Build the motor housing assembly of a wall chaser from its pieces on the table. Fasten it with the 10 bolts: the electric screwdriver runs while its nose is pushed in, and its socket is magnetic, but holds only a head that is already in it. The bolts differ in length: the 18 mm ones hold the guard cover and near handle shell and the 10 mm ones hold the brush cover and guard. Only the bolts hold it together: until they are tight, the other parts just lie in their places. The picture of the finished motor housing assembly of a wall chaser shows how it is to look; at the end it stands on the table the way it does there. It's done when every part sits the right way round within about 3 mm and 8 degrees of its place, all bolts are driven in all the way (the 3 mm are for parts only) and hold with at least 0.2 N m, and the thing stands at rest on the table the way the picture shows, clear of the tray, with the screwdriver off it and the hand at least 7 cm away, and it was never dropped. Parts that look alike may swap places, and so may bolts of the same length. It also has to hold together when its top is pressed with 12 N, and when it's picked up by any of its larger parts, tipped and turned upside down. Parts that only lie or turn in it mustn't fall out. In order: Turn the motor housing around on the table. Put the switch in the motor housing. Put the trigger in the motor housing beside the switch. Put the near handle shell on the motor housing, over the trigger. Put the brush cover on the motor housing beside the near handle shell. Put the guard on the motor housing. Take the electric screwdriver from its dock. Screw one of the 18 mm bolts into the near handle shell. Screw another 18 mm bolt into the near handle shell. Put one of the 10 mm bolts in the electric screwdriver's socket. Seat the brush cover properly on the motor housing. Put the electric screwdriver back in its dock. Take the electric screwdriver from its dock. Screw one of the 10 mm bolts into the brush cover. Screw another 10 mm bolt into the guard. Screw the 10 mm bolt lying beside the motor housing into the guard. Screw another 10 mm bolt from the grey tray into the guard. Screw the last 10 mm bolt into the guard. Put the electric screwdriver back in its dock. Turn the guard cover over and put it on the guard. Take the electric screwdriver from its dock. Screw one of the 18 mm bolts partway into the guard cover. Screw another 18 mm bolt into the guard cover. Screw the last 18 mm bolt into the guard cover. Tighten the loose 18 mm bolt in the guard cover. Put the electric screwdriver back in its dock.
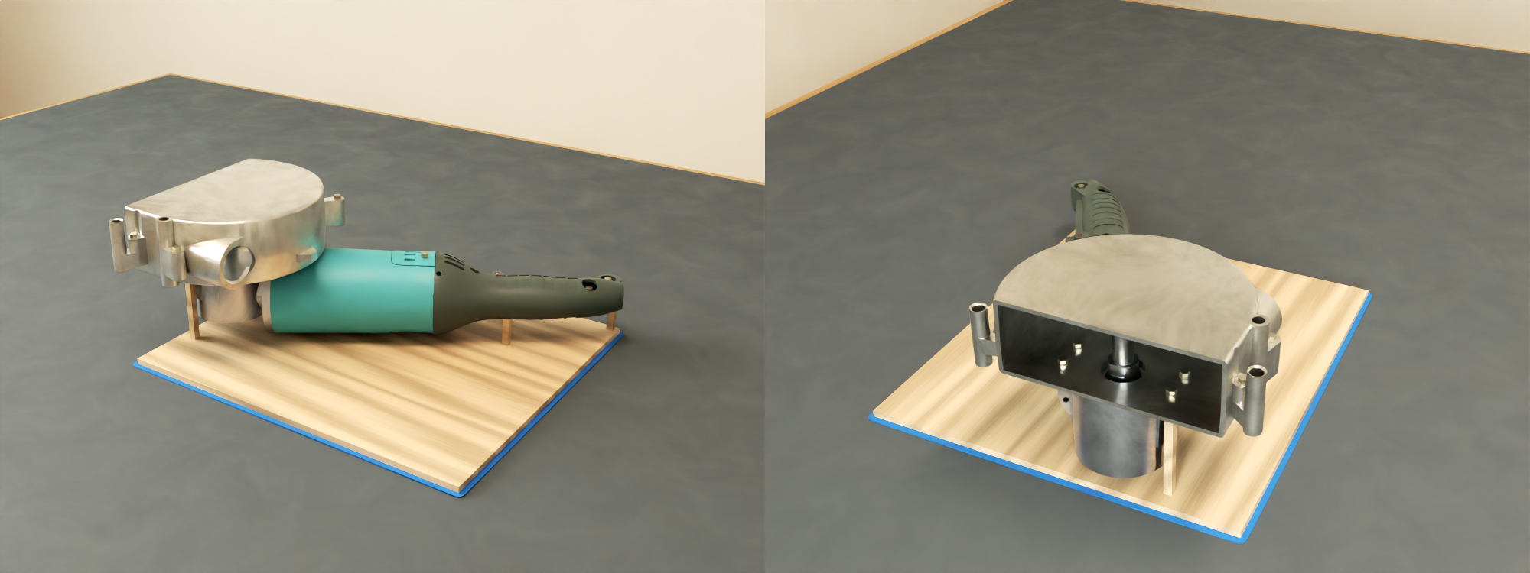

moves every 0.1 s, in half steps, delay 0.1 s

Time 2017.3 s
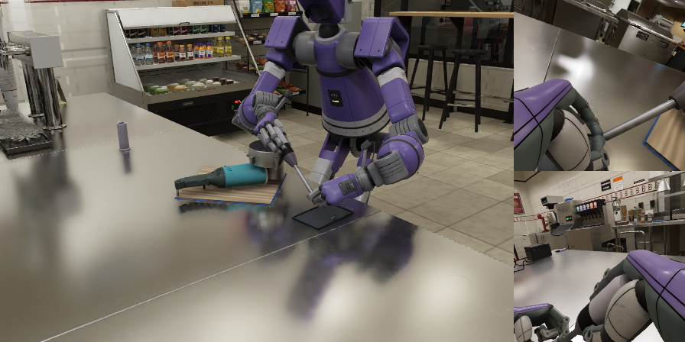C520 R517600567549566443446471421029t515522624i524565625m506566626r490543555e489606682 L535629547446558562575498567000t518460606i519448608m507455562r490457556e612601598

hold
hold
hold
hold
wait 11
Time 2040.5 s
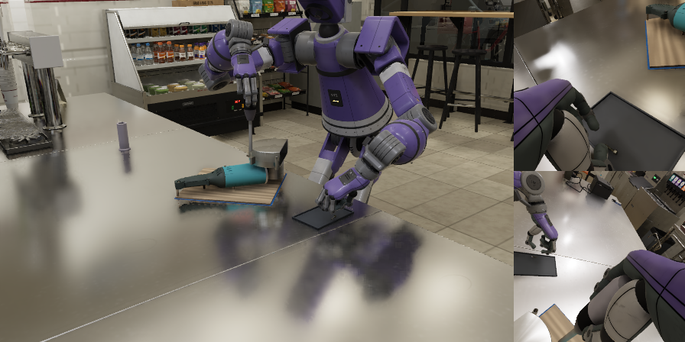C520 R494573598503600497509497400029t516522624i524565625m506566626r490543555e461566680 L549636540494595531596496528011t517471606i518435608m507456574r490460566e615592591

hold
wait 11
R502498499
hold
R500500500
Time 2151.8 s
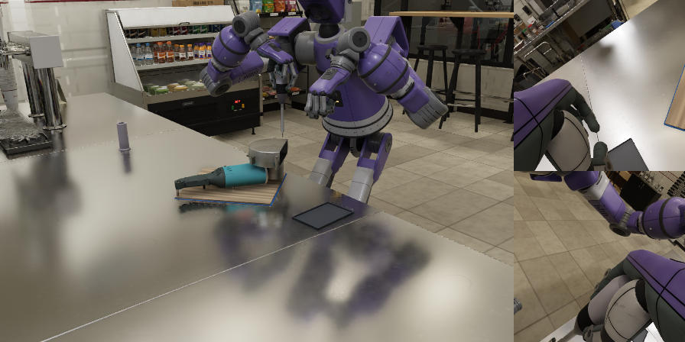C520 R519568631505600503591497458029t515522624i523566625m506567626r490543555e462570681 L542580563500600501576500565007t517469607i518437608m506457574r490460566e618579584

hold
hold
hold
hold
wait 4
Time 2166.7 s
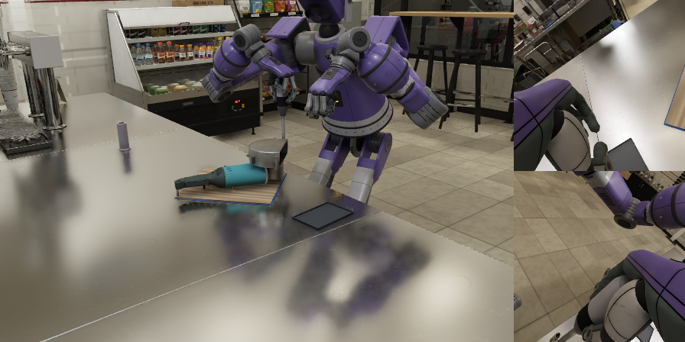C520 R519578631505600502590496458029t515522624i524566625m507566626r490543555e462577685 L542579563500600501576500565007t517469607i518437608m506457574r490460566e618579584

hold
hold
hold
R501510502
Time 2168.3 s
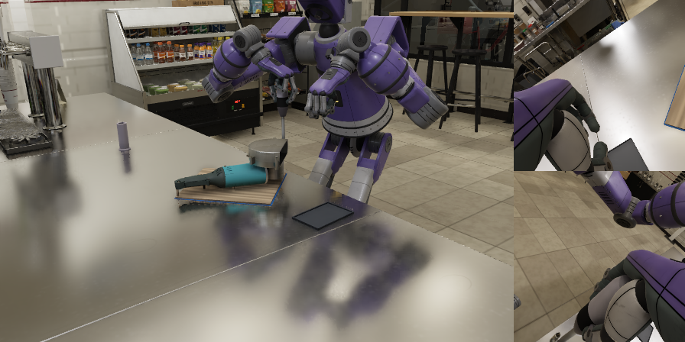C520 R520579631505600502590496457029t515522624i524566625m507566626r490543555e462577685 L542579563500600501576500565007t517469607i518437608m506457574r490460566e618579584

hold
hold
hold
hold
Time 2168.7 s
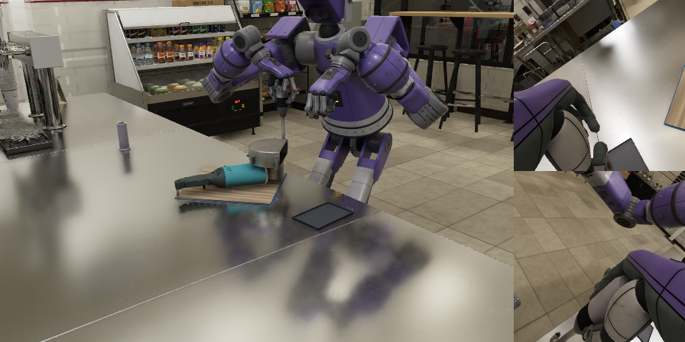C520 R519579631505600502590496457029t515522624i524566625m507566626r490543555e462577685 L542579563500600501576500565007t517469607i518437608m506457574r490460566e618579584

R501510502
hold
hold
hold
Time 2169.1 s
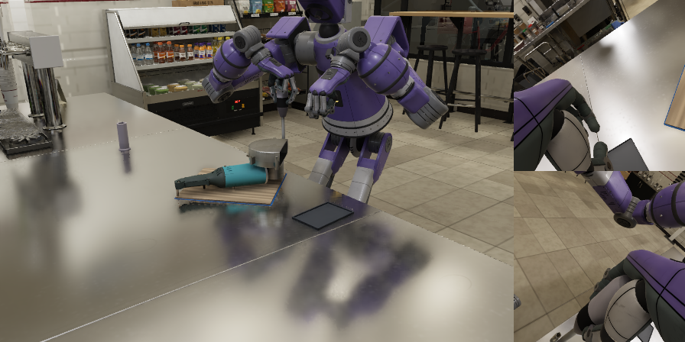C520 R520579631505600502590496457029t515522624i524566625m507566626r490543555e462577685 L542579563500600501576500565007t517469607i518437608m506457574r490460566e618579584

hold
hold
R500510500
hold
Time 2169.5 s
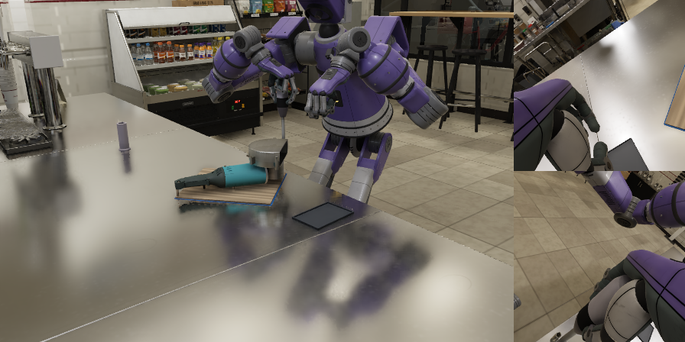C520 R520579631505600502590496457029t515522624i524566625m507566626r490543555e462577685 L542579563500600501576500565007t517469607i518437608m506457574r490460566e618579584

hold
hold
hold
hold
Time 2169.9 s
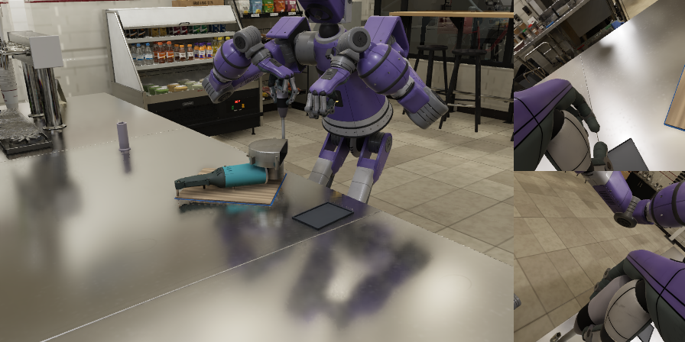C520 R520579631505600502590496457029t515522624i524566625m507566626r490543555e462578685 L542579563500600501576500565007t517469607i518437608m506457574r490460566e618579584

hold
R498510501
R500498500500500500500t509531490
Rt511531490m498484494
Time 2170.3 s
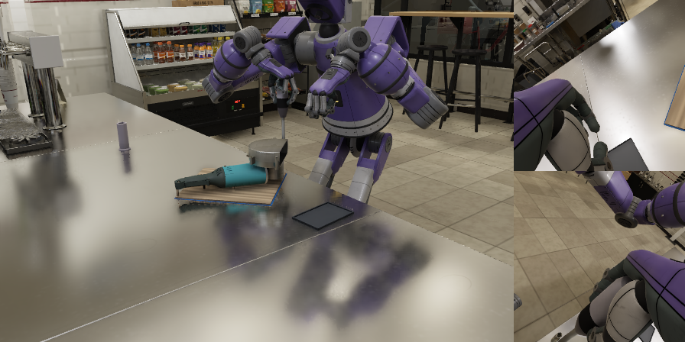C520 R520580631505600502591496458029t509522624i524565625m508568626r490544556e463578685 L542579563500600501576500565007t517469607i518437608m506457574r490460566e618579584

Rt507531490
Rt505531490m499485494
Ri497484495
hold
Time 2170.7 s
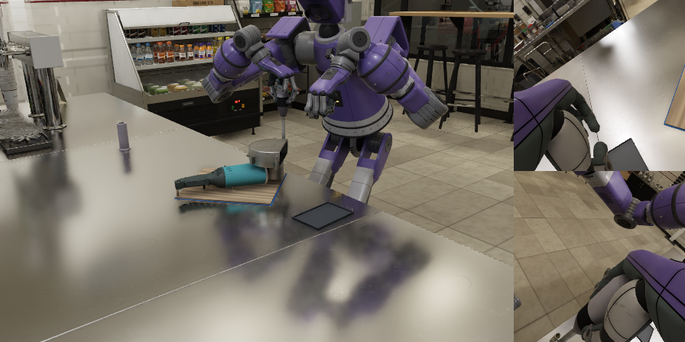C520 R520579631505600502591496458029t517522624i524566625m506566626r490543555e462577685 L542579563500600501576500565007t517469607i518437608m506457574r490460566e618579584

Rt502531490
hold
hold
Ri498484495
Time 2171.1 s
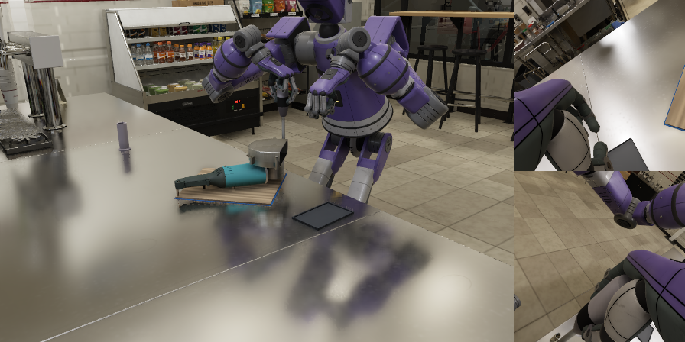C520 R520579631505600502590496458029t516522624i523566625m506566626r490543555e462577685 L542579563500600501576500565007t517469607i518437608m506457574r490460566e618579584

hold
hold
hold
Rt502531490
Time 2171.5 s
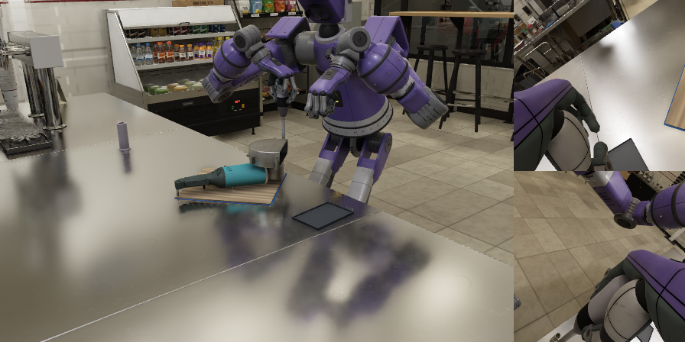C520 R520579631505600502590496458029t516522624i523566625m506566626r490543555e462577685 L542579563500600501576500565007t517469607i518437608m506457574r490460566e618579584

hold
Rt501531490
hold
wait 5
R500500500
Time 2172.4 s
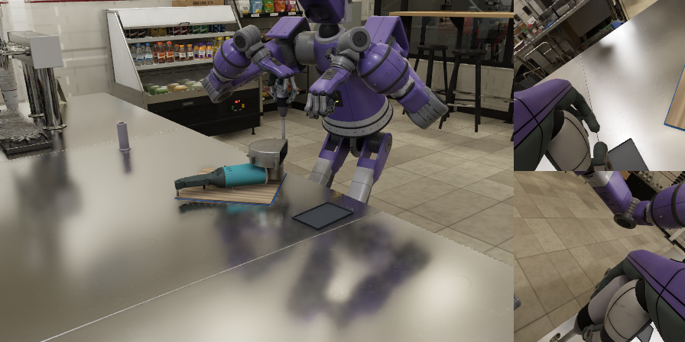C520 R520579631505600502590496457029t516522624i523566625m506567626r490543555e462577685 L542579563500600501576500565007t517469607i518437608m506457574r490460566e618579584

R501492502
R501486502
R499482503
R499484503
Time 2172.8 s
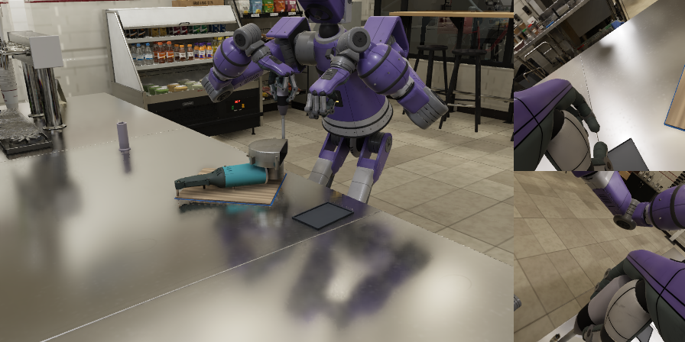C520 R520577631505600502590496458029t515522624i523566625m506567626r490543555e462576684 L542580563500600501576500565007t517469607i518437608m506457574r490460566e618579584

R500486500
R500486500
R500484500
R500482500
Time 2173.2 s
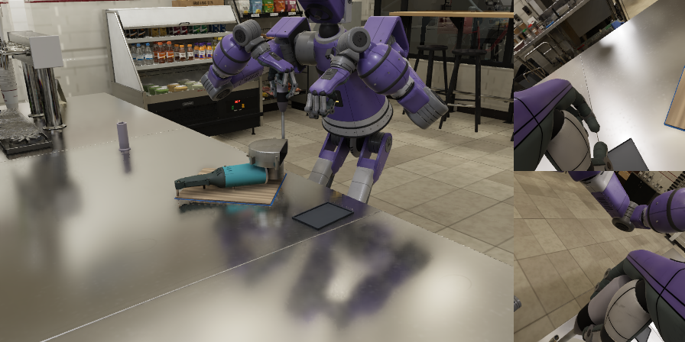C520 R520574631505600502590496458029t515522624i523566625m506567626r490543555e462575684 L542579563500600501576500565007t517469607i518437608m506457574r490460566e618579584

R501480497
R501486497t501531490
hold
R500498500
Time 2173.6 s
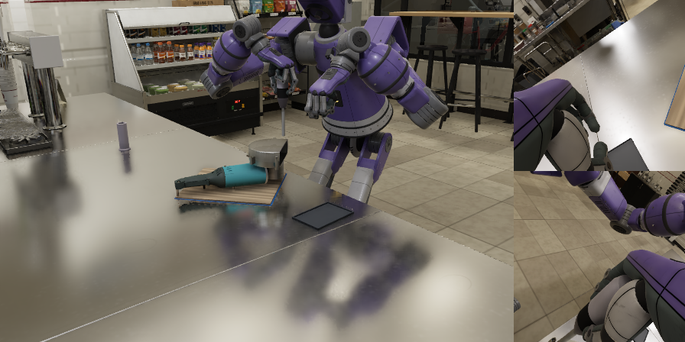C520 R520571631505600502590496458029t514522624i523566625m506567626r490543555e462572682 L542580563500600501576500565007t517469607i518437608m506457574r490460566e618579584

hold
Rt503531490i498485495
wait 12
Rt504531490
hold
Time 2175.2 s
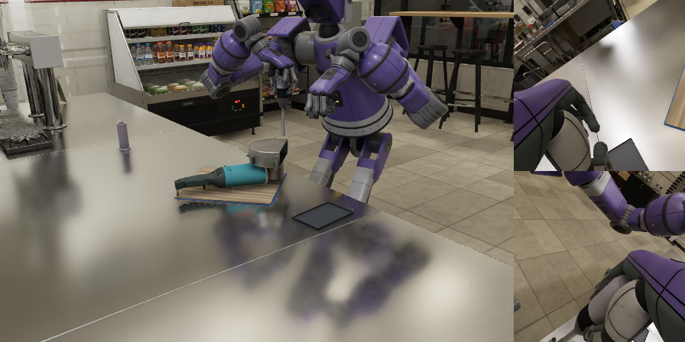C520 R520571631505600502590496458029t514522624i523566625m506567626r490543555e462573682 L542580563500600501576500565007t517469607i518437608m506457574r490460566e618579584

hold
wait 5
Rt502531490
hold
hold
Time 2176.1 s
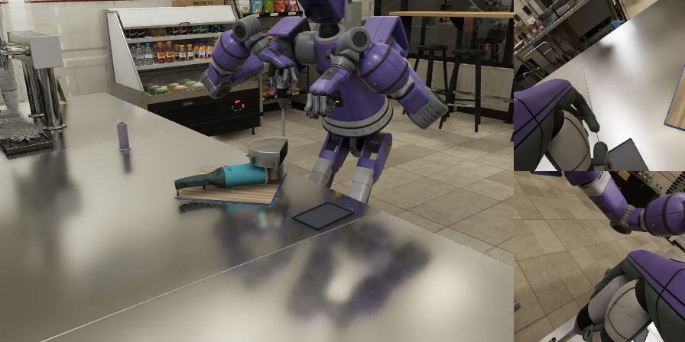C520 R520571631505600502590496458029t515522624i523566625m506567626r490543555e462573682 L542580563500600501576500565007t517469607i518437608m506457574r490460566e618579584

hold
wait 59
R500492500
R500484500
R490480502500508500500
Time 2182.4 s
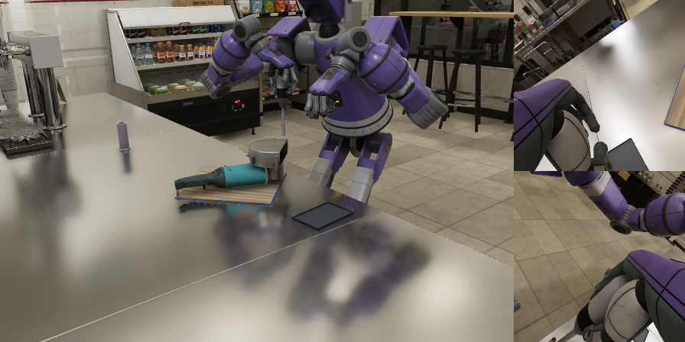C520 R520571631505600502590496458029t515522624i523566625m506567626r490543555e462572682 L542580563500600501576500565007t517469607i518437608m506457574r490460566e618579584

R470482507500520500500
R457490511498530501500m500485494
R452502515498534501500
R462512514498528501500
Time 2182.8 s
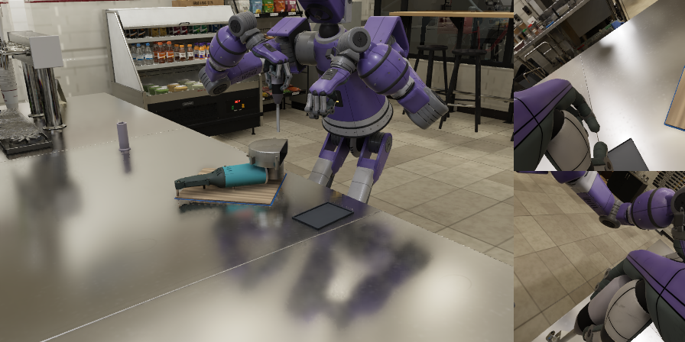C520 R514568632506600501584496446029t515522624i523566625m506567626r490543555e459570686 L542580563500600501576500565007t517469607i518437608m506457574r490460566e618579584

R483514506
R496512501
R500508500
R500504500
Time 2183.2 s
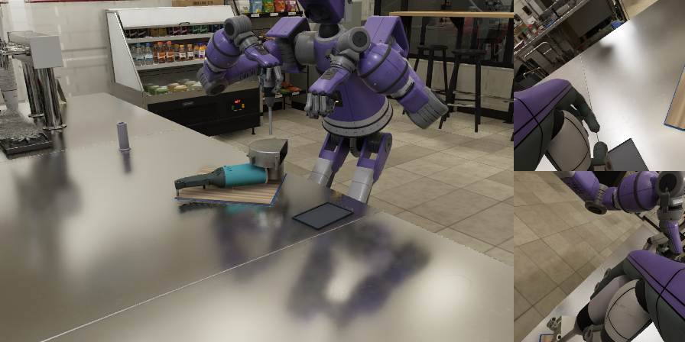C520 R509571634505600500577496436030t515522624i523566625m507567626r490543555e457572694 L542580563500600501576500565007t517469607i518437608m506457574r490460566e618579584

R502502499
hold
hold
R500498500500502500500
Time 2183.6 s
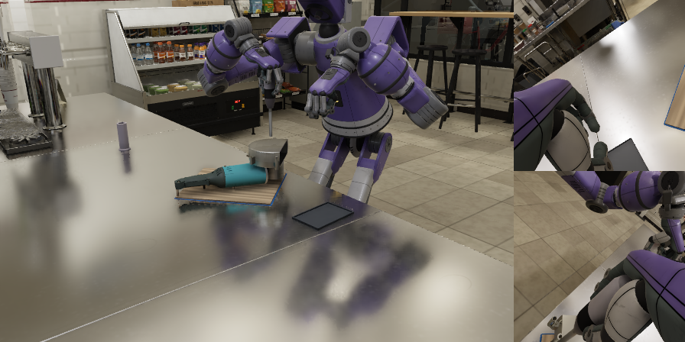C520 R509572633505600500577496436030t515522624i523566625m507567626r490543555e457573694 L542580563500600501576500565007t517469607i518437608m506457574r490460566e618579584

hold
Rt503531490
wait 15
Rm499484493
hold
hold
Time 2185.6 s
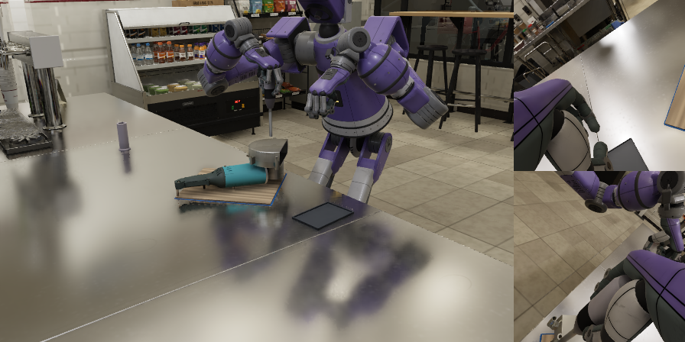C520 R509572633505600500576496435029t515522624i523566625m507567626r490543555e457573694 L542580563500600501576500565007t517469607i518437608m506457574r490460566e618579584

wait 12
Rt504531490
hold
hold
Rt502531490
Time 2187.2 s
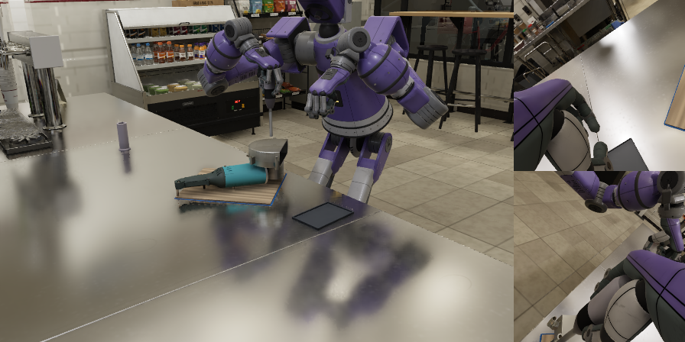C520 R509572633505600500576496435030t516522624i523566625m507567626r490543555e457573694 L542580563500600501576500565007t517469607i518437608m506457574r490460566e618579584

hold
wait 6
R500500500
R497504499t501531490
R497508499
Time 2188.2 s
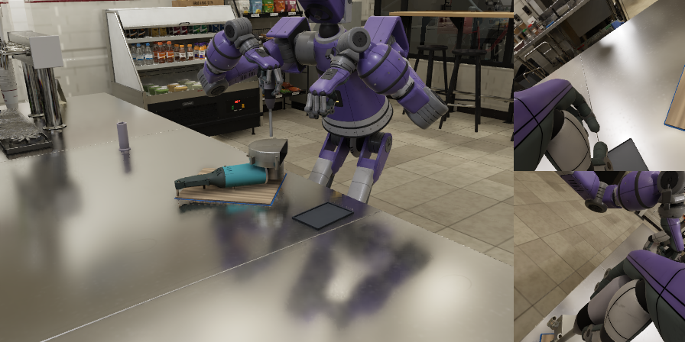C520 R509573633505600500576496435030t516522624i523566625m507567626r490543555e457573695 L542580563500600501576500565007t517469607i518437608m506457574r490460566e618579584

R498508501
R500508500
R500506500
R500504500
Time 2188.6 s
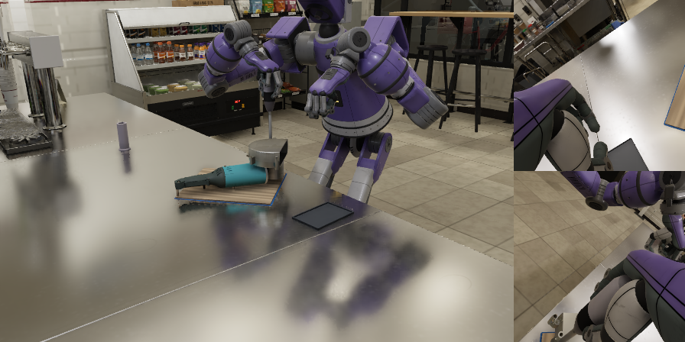C520 R509575633505600500576496435029t515522624i523566625m507567626r490543555e458575696 L542580563500600501576500565007t517469607i518437608m506457574r490460566e618579584

R500504500
R498504501
hold
hold
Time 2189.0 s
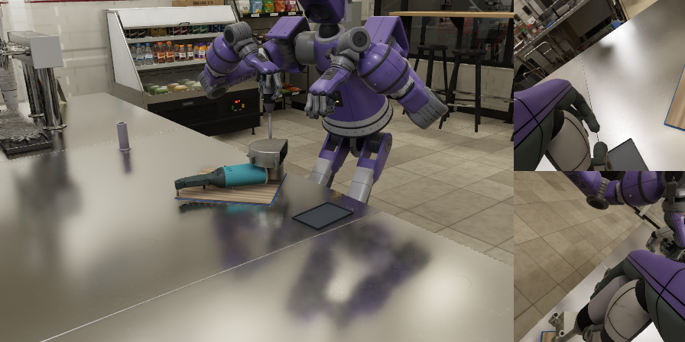C520 R509576633505600500576496435029t515522624i523566625m507567626r490543555e458575696 L542580563500600501576500565007t517469607i518437608m506457574r490460566e618579584

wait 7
Ri499486495
hold
hold
hold
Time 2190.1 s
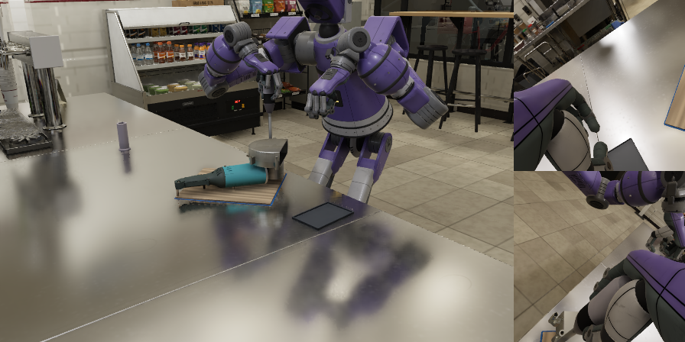C520 R509576633505600500576496435029t515522624i525566625m507567626r490543555e458575696 L542580563500600501576500565007t517469607i518437608m506457574r490460566e618579584

Ri497486496
Rt503531490
R503498501
R503498503
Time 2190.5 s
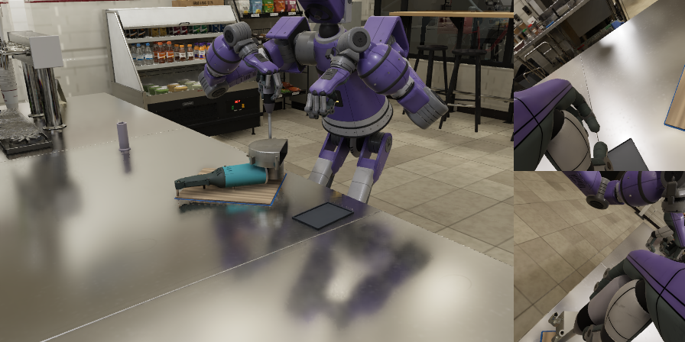C520 R509576633505600500576496435029t515522624i524566625m507567626r490543555e458575696 L542580563500600501576500565007t517469607i518437608m506457574r490460566e618579584

R503500503
hold
R500502500
R500502500
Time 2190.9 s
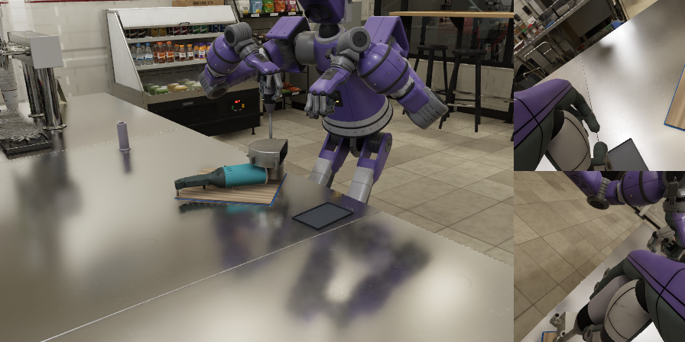C520 R509577634505600500576496435029t515522624i524566625m507567626r490543555e458576697 L542580563500600501576500565007t517469607i518437608m506457574r490460566e618579584

R501500502
hold
hold
hold
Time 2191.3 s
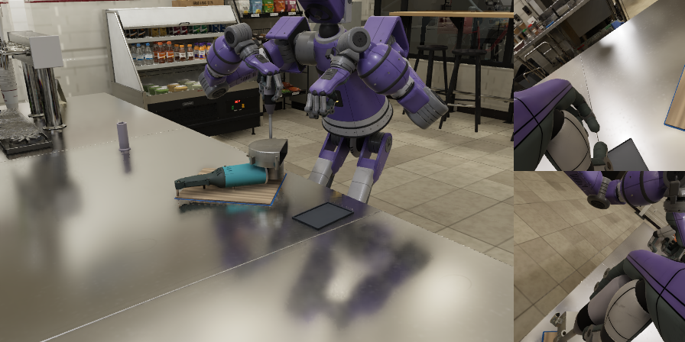C520 R509577634505600500576496435029t515522624i524566625m507567626r490543555e458576697 L542580563500600501576500565007t517469607i518437608m506457574r490460566e618579584

hold
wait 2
R500500500
R500504500
R500508500
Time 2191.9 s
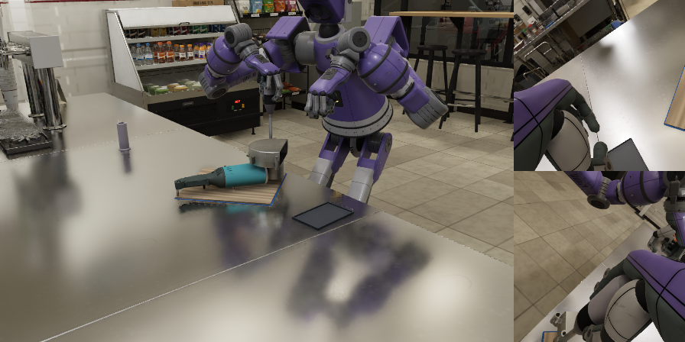C520 R509577634505600500576496435029t515522624i524566625m507567626r490543555e458576697 L542579563500600501576500565007t517469607i518437608m506457574r490460566e618579584

R500510500
hold
R500508500
Rt503531490
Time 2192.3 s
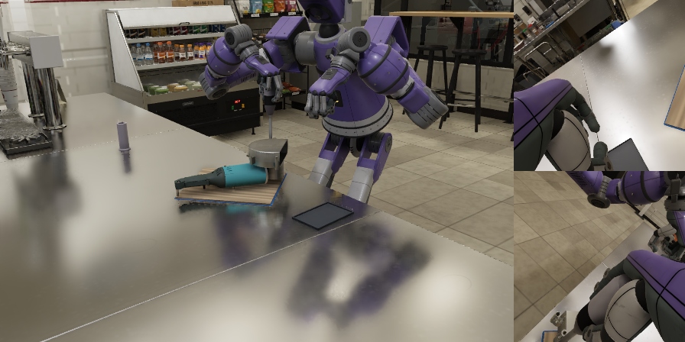C520 R509578634505600499576496435029t515522624i524566625m507567626r490543555e458576697 L542580563500600501576500565007t517469607i518437608m506457574r490460566e618579584

R501506502
R501508502
R500508500
R500508500
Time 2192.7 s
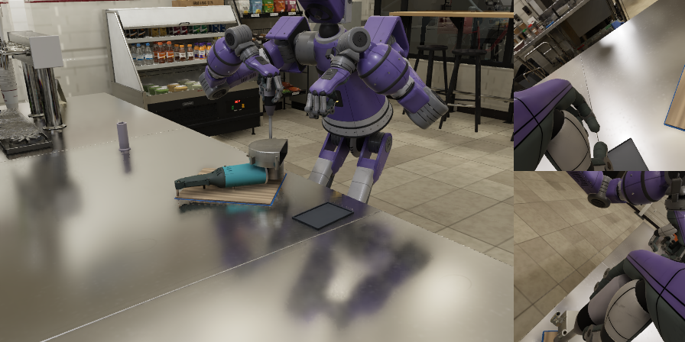C520 R509578634505600499576495435029t515522624i524566625m507567626r490543555e458577698 L542579563500600501576500565007t517469607i518437608m506457574r490460566e618579584

R500508500t504531490
hold
R501510502
hold
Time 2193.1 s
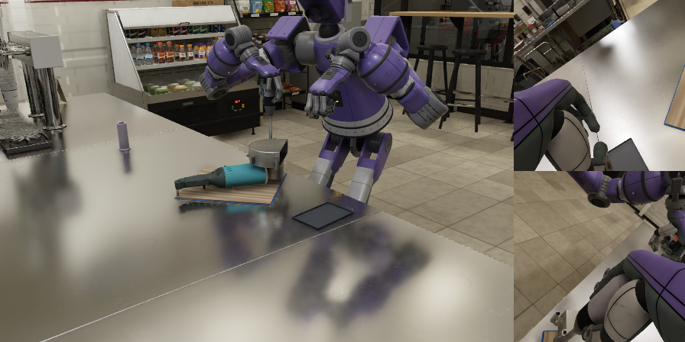C520 R509579634505600499576495435029t516522624i524566625m507566626r490543555e458577698 L542579563500600501576500565007t517469607i518437608m506457574r490460566e618579584

Rt502531490
hold
R500508500
R500510500
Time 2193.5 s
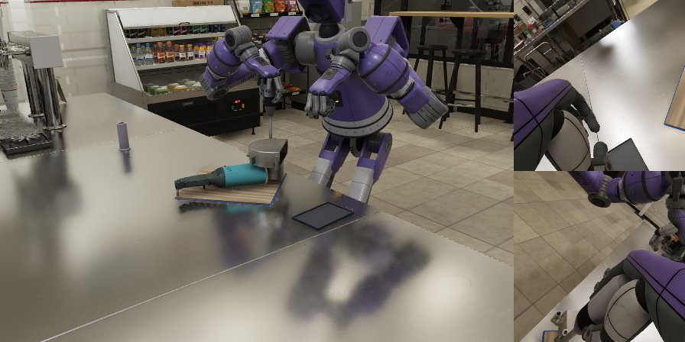C520 R509579634505600499576495435029t516522624i524566625m507567626r490543555e458577698 L542579563500600501576500565007t517469607i518437608m506457574r490460566e618579584

hold
hold
hold
hold
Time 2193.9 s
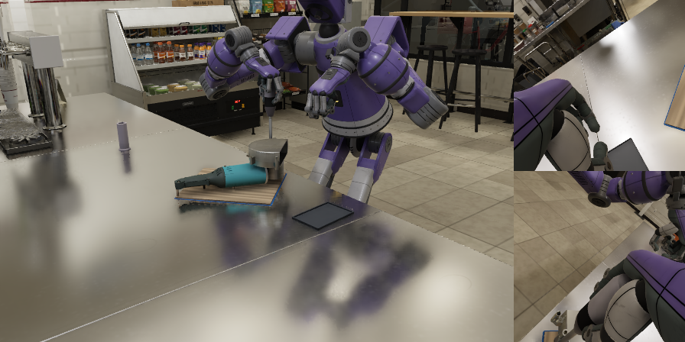C520 R509579634505600499576495435029t516522624i524566625m507567626r490543555e458577698 L542579563500600501576500565007t517469607i518437608m506457574r490460566e618579584

R498510501
hold
hold
hold
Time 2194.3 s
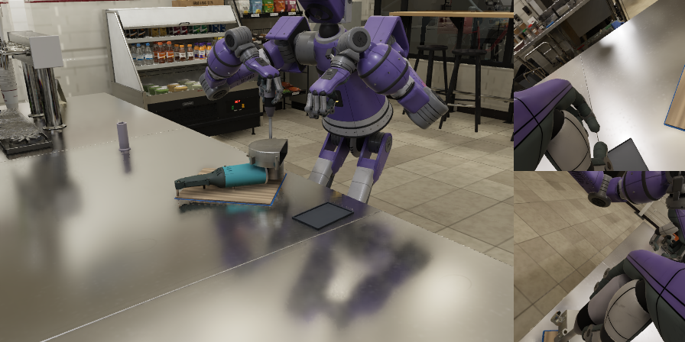C520 R509579634505600499576495435029t516522624i524566625m507567626r490543555e458577698 L542579563500600501576500565007t517469607i518437608m506457574r490460566e618579584

hold
hold
R501510502
hold
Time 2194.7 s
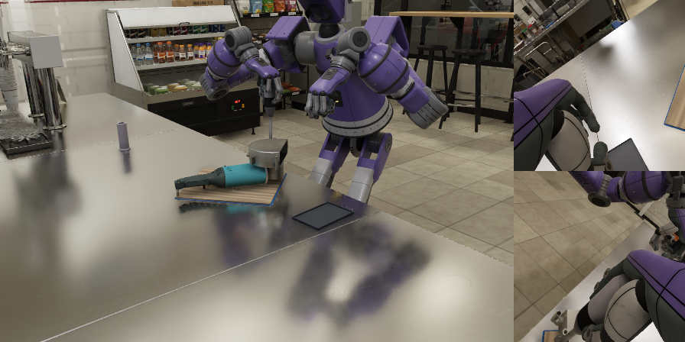C520 R509579634505600499576495435029t516522624i524566625m507567626r490543555e458577698 L542579563500600501576500565007t517469607i518437608m506457574r490460566e618579584

hold
hold
R499498498t512530491m498482493
hold
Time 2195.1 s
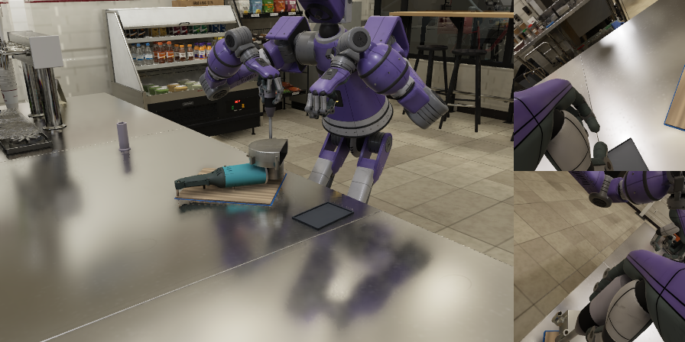C520 R509579634505600500576496436029t513522624i524565625m507567626r490543555e458577698 L542579563500600501576500565007t517469607i518437608m506457574r490460566e618579584

hold
Rt504531490m499485494
hold
Rt502531490
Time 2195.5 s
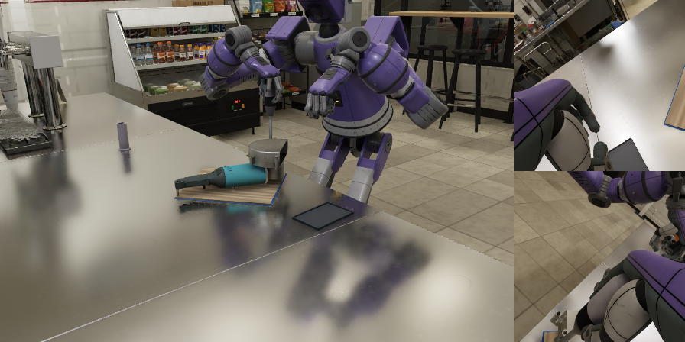C520 R509579634505600499576496435029t517522624i524566625m507566625r490543555e458577697 L542579563500600501576500565007t517469607i518437608m506457574r490460566e618579584

hold
hold
hold
hold
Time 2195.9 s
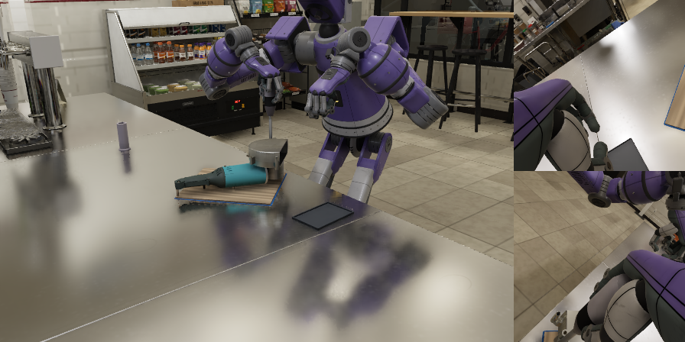C520 R509579634505600499576496435029t517522624i524566625m507566625r490543555e458577698 L542579563500600501576500565007t517469607i518437608m506457574r490460566e618579584

hold
Rt502531490
hold
hold
hold
Rt501531490
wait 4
